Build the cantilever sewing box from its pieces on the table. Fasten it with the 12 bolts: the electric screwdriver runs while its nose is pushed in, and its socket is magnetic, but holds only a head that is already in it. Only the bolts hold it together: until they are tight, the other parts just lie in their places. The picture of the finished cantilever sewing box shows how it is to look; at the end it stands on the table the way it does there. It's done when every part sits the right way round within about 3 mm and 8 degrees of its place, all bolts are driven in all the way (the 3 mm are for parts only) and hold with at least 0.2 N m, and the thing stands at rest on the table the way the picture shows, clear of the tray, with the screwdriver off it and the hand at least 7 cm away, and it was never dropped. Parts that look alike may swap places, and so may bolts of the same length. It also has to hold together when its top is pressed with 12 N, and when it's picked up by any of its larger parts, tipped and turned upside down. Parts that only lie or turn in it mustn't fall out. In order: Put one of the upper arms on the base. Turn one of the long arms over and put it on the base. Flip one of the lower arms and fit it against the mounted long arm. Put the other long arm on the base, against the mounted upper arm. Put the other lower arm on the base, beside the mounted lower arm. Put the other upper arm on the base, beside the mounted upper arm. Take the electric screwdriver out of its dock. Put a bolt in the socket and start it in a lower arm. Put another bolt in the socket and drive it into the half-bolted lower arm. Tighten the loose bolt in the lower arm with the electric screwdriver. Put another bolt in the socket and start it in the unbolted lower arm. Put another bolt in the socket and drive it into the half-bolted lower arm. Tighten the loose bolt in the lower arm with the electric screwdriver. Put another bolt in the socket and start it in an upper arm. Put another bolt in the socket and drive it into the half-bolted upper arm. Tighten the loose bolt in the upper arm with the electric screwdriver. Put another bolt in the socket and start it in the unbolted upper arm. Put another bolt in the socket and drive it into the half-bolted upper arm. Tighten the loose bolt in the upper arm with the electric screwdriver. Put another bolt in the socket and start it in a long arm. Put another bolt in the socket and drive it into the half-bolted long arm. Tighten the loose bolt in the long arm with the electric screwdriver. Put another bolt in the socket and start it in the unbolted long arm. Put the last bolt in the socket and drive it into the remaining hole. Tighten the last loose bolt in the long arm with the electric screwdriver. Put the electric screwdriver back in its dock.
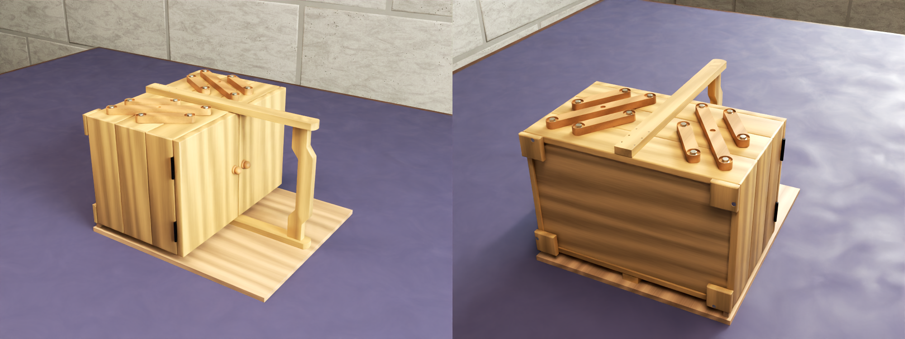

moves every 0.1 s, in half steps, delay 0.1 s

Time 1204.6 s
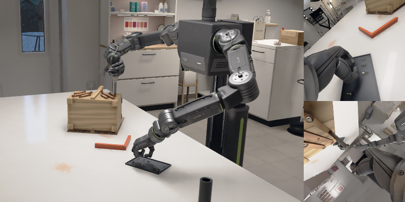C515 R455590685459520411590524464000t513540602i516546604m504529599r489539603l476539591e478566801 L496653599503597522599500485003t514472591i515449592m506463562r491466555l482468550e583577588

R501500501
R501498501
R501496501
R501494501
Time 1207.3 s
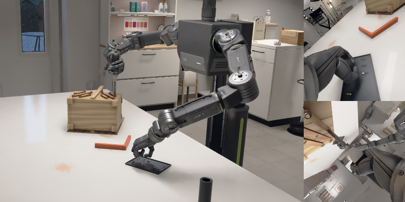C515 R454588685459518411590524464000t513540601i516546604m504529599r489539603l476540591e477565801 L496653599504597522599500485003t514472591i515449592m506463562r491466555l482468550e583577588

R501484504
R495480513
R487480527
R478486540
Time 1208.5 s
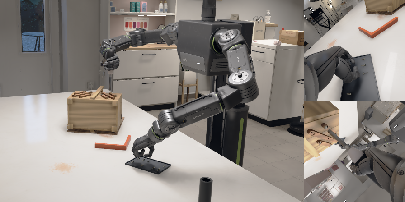C515 R448585696459519411590524464000t513540601i516546604m504529599r489539603l477539591e482561807 L496653599504597522599500485003t514472591i515449592m506463562r491466555l482468550e583577588

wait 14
Rl500498499
hold
R503502503
R504506504
R504510504l499498500
R503510503
R503508503
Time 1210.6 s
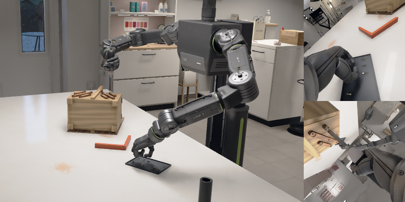C515 R448587697459519411590524464000t513540601i516546604m504529599r489539603l477539591e482561807 L496653599504597522599500485003t514472591i515449592m506463562r491466555l482468550e583577588

R501506501l499498499
R503504503
R503504500
R504506502
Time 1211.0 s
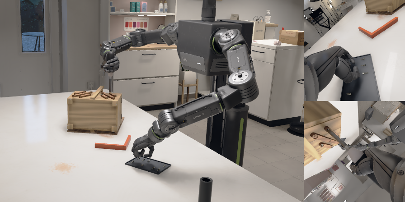C515 R448588697459519411590524464000t513540601i516546604m504529599r489539603l477539591e482561807 L496653599504597522599500485003t514472591i515449592m506463562r491466555l482468550e583577588

R501508501
R501510501
R501512501
hold
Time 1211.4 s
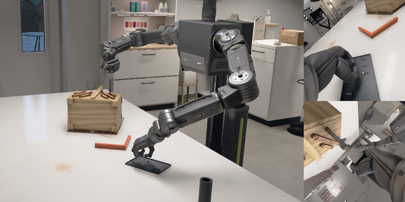C515 R448589697459520411590524464000t513540601i516546604m504529599r489539603l476539591e482562807 L496653599503597522599500485003t514472591i515449592m506463562r491466555l482468550e583577588

hold
hold
Rl499499500
hold
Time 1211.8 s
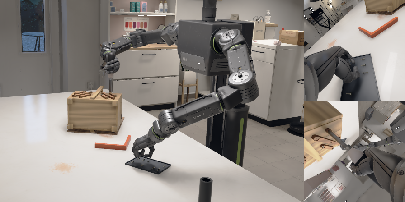C515 R448589697459520411590524464000t513540601i516546604m504529599r489539603l476539591e482562806 L496653599504597522599500485003t514472591i515449592m506463562r491466555l482468550e583577588

hold
Rl499498499
hold
R501504501
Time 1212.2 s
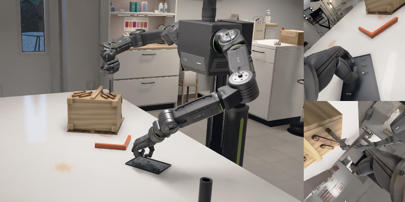C515 R448589697459520411590524464000t513540601i516546604m504529599r489539603l476540591e482562806 L496653599503597522599500485003t514472591i515449592m506463562r491466555l482468550e583577588

hold
Rl499499500
hold
R501504501
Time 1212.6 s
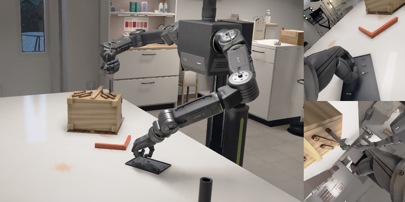C515 R448589697459520411590524464000t513540601i516546604m504529599r489539603l476540591e482562806 L496653599503597522599500485003t514472591i515449592m506463562r491466555l482468550e583577588

hold
hold
hold
R500504503
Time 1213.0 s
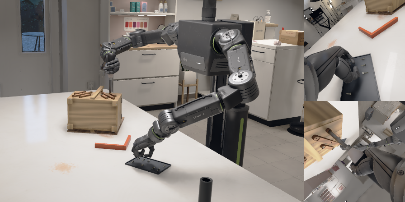C515 R448590697459520411590524464000t513540601i516546604m504529599r489539603l476540591e482562806 L496653599503597522599500485003t514472591i515449592m506463562r491466555l482468550e583577588

Rl500498499
Rm500498498
R503504503
Rl499499500
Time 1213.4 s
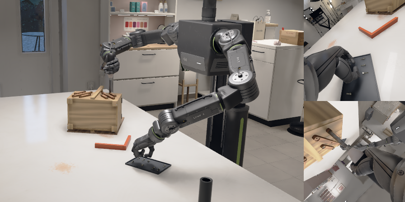C515 R448590697459520411590524464000t513540601i516546604m504529598r489539603l476539590e482562806 L496653599503597522599500485003t514472591i515449592m506463562r491466555l482468550e583577588

hold
R500504503
Rm500499499
R501504501
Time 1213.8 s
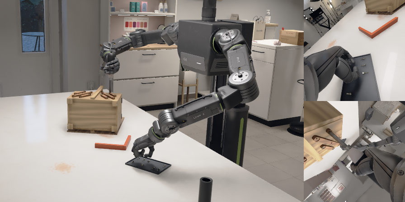C515 R448590697459520411590524464000t513540601i516546604m504529598r489539603l476540591e482562806 L496653599503597522599500485003t514472591i515449592m506463562r491466555l482468550e583577588

hold
R501504501m500499500
hold
hold
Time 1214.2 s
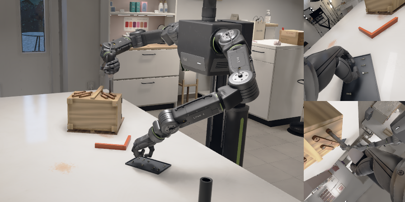C515 R448590697460520411590524465000t513540602i516546604m504529598r489539603l476540591e482562806 L496653599503597522599500485003t514472591i515449592m506463562r491466555l482468550e583577588

R500504503
R500504503
hold
hold
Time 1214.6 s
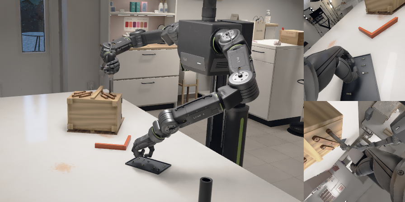C515 R448590697459520411590524464000t513540602i516546604m504529598r489539603l476540591e482562806 L496653599503597522599500485003t514472591i515449592m506463562r491466555l482468550e583577588

hold
R500500503
R500498503
R500496503
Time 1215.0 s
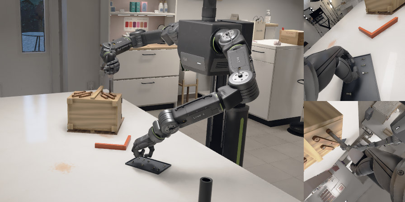C515 R448590697459520411590524464000t513540602i516546604m504529598r489539603l476540591e482562806 L496653599503597522599500485003t514472591i515449592m506463562r491466555l482468550e583577588

R501496501
hold
hold
hold
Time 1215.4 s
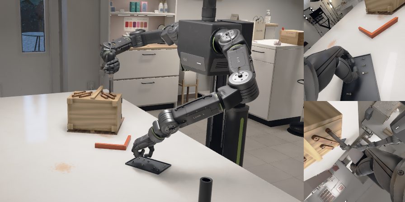C515 R448590697459520411590524464000t513540602i516546604m504529598r489539603l476540591e482562807 L496653599504597522599500485003t514472591i515449592m506463562r491466555l482468550e583577588

hold
hold
hold
hold
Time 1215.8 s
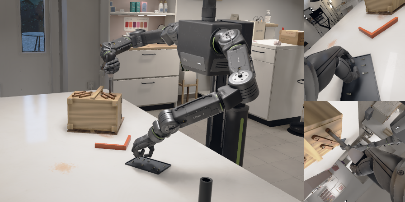C515 R448589697459520411590524464000t513540602i516546604m504529598r489539603l476540591e482562807 L496653599504597522599500485003t514472591i515449592m506463562r491466555l482468550e583577588

R500496503
R500494503
R501490501
R501490501
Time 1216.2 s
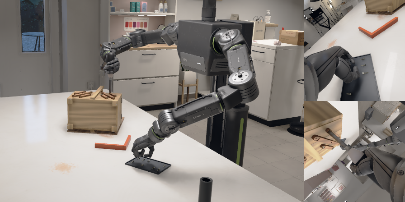C515 R448589697459520411590524464000t513540602i516546604m504529598r489539603l476540591e482562807 L496653599504597522599500485003t514472591i515449592m506463562r491466555l482468550e583577588

Ri500482491
R503494503
Ri500483491
Ri499484492
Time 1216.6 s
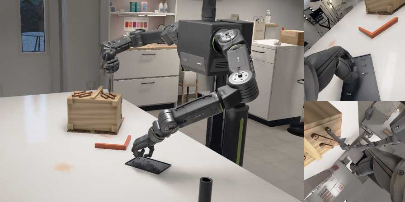C515 R448588697459519411590524464000t513540601i518545604m504529598r489539603l476540591e482562807 L496653599504597522599500485003t514472591i515449592m506463562r491466555l482468550e583577588

hold
hold
Ri501482491
hold
hold
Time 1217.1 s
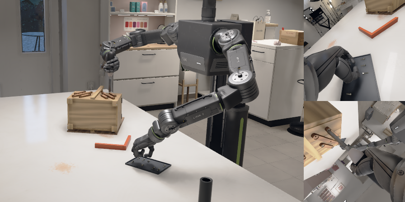C515 R448588697459519411590524464000t513540601i516546604m504529598r489539603l476540591e482562807 L496653599504597522599500485003t514472591i515449592m506463562r491466555l482468550e583577588

hold
R503498500i499483492
hold
Ri499484492
Rt502516493i498485493
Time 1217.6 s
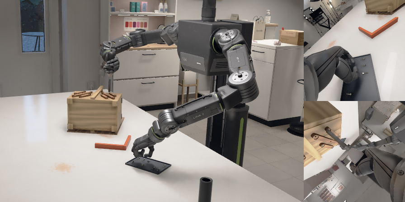C515 R448588697459519411590524464000t514540601i519545604m504529598r489539603l476540591e482562807 L496653599504597522599500485003t514472591i515449592m506463562r491466555l482468550e583577588

hold
Ri500483492
Ri502481490
Rt502517492m501500500
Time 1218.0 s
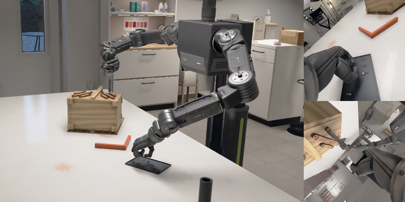C515 R448588697459519411590524464000t513539602i516546604m504529598r489539603l476540591e482562807 L496653599504597522599500485003t514472591i515449592m506463562r491466555l482468550e583577588

Ri500483491
hold
Ri499484492m499501501
Ri498486493
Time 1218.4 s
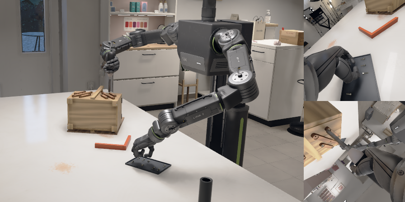C515 R448588697459519411590524464000t513540602i519545603m505529599r489539603l476540591e482562807 L496653599504597522599500485003t514472591i515449592m506463562r491466555l482468550e583577588

Rt502516493l500498499
Ri497487494m500498499
Rm501497498
Ri498486493
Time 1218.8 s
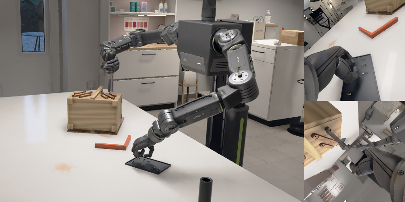C515 R448588697459519411590524464000t513539602i517546604m504529599r489539603l477539590e482562807 L496653599504597522599500485003t514472591i515449592m506463562r491466555l482468550e583577588

Ri499484492m500499499l499499500
Rt503517492i501482491
Rl499499500
Ri499484492
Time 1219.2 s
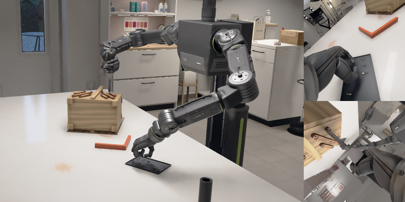C515 R448588697459519411590524464000t514540602i518546604m504529598r489539603l477540591e482562807 L496653599504597522599500485003t514472591i515449592m506463562r491466555l482468550e583577588

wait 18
Rl500498500
hold
hold
hold
Rl500497499
hold
hold
hold
hold
hold
hold
hold
hold
Rl500498499 L503500503
L504502504
L504504507
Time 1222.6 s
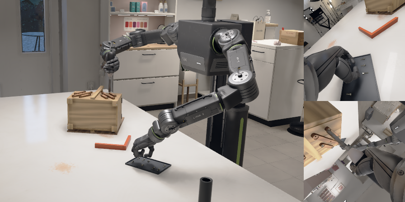C515 R448588697459519411590524464000t514540602i518546604m504529598r489539603l477539591e482562807 L496653599504597522599500485003t514472591i515449592m506463562r491466555l482468550e583577588

L503504509500498500500
L504506510
L501496499500500500500
hold
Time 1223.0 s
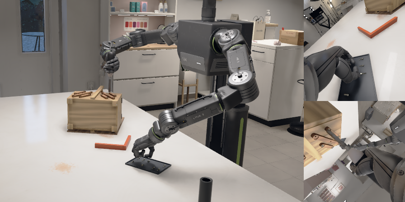C515 R448588697459519411590524464000t514540602i518546604m504529598r489539603l477539590e482562807 L496654600504597522599500486003t514472591i515449592m506463562r491466555l482468550e583577588

hold
hold
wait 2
Rl499499500 L501500501
L501504501
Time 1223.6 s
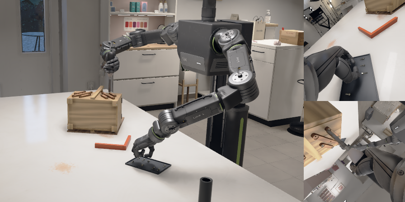C515 R448588697459519411590524464000t514540602i518546604m504529598r489539603l477539591e482562807 L496653599504597522599500485003t514472591i515449592m506463562r491466555l482468550e583577588

L501508501
L503510500
Rl500498499 L503510500
L501510501
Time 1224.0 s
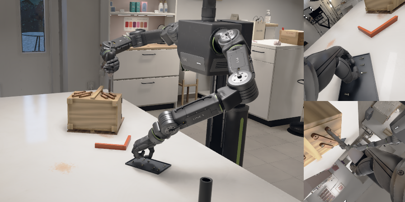C515 R448588697459519411590524464000t514540602i518546604m504529598r489539603l477539591e482562807 L496655599504597522599500485003t514472591i515449592m506463562r491466555l482468550e583578589

L501510501
L501510501
Rl499499500 L501510501
L503510500
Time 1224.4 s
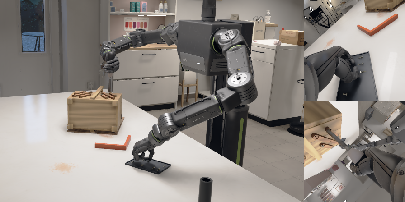C515 R448588697459519411590524464000t514540602i518546604m504529598r489539603l477539590e482562807 L496657599504597522599500485003t514472591i515449592m506463562r491466555l482468550e582579589

L503510500
hold
L501504501
L500502500
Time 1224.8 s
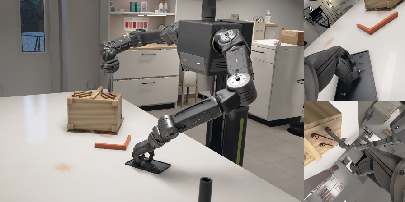C515 R448588697459519411590524464000t514540602i518546604m504529598r489539603l477540591e482562807 L496659599504597522599500485003t514472591i515449592m506463562r491466555l482468550e582580590

L500502500
L501502501
L501502501
L501502501
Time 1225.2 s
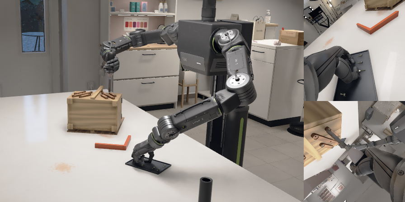C515 R448588697459519411590524464000t514540602i518546604m504529598r489539603l477540591e482562807 L496659599504597522599500485003t514472590i515449592m506463562r491466555l482468550e581580590

L501504501
Rt503517492 L501498501t500501500
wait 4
Rl500498499
hold
L503502500
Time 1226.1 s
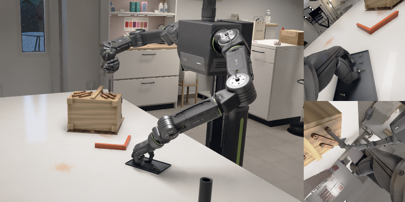C515 R448588697459519411590524464000t514540602i518546604m504529598r489539603l477539590e482562807 L496659599504597522599500485003t514472590i515449592m506463562r491466555l482468550e581580590

Lt500498500i500502500
L501504501t500498499i500502499
Rl499499500 Lt501495498i501505498m500500498r500500498l500500498
L501502501t501495498i501505498m500500497
Lr500500497l501500498
Lt500497499i500503499m500500497l501499498
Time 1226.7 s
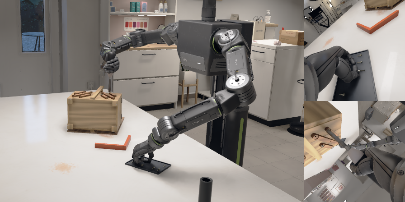C515 R448588697459519411590524464000t514540602i518546604m504529598r489539603l477539590e482562807 L496660599504597522599500485000t515467588i516454590m506463560r492466554l482468548e581581590

Lt500497500r500500498
Li500502500m500500497r500500498l500500498
Lt500497500i500502500r500500498l500500498
Li500503499m500500497r500500498
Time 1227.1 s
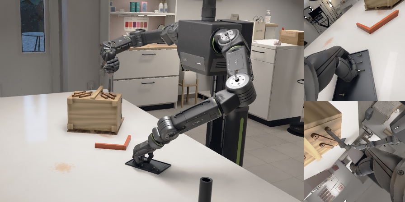C515 R448588697459519411590524464000t514540602i518546604m504529598r489539603l477539591e482562807 L496660599504597522599500485000t515465589i516456590m506463556r492466551l482467546e581581590

Lt500497499r500500498l500500498
Li500504499m500500498r500499498l500499498
Li501504499m500499498r500499498
hold
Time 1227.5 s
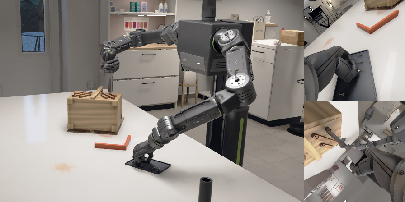C515 R448588697459519411590524464000t514540602i518546604m504529598r489539603l477539591e482562807 L496659599504597522599500485000t515466589i516456591m506463553r492465548l482466543e581581590

Lt501496498r500499499l500499499
hold
Lt500496498i500504498
L501494501r500499499
L503490500
L503484500
L503482500t501495498
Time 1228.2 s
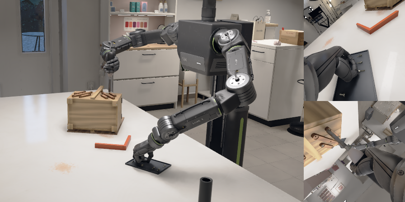C515 R448588697459519411590524464000t514540602i518546604m504529598r489539603l477539591e482562807 L496659599504597522599500485000t515466589i516456591m506462553r492464547l482465543e582580590

L501500501
hold
hold
hold
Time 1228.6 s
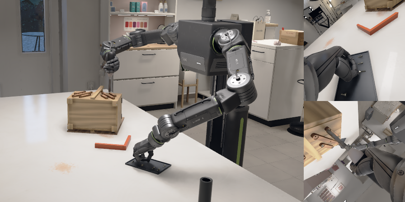C515 R448588697459519411590524464000t514540602i518546604m504529598r489539603l477539591e482562807 L496658599504597522599500485000t515465589i516456591m506462553r492464547l482465543e582580590

hold
hold
L503498500
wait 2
L503496500t501496498i501504498
L503492500
L501484499i501503498m500500501r500500501l500500501
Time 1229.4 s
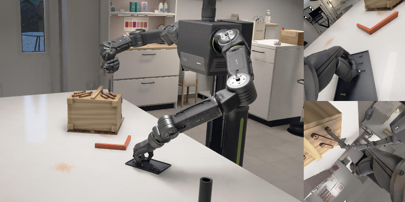C515 R448588697459519411590524464000t514540602i518546604m504529598r489539603l477539591e482562807 L496658599504597522599500485000t515465589i516456591m506462553r492464547l482465543e582580590

L503476497500498500500t500499499i500501499m499501504r500502503l500500502
L502472496t500505501i499494501m499501507r500503505l501502506
L502474496499498501500t500507501i499493501m500500505r500501504l500501504
L503480497m500500502r500500503
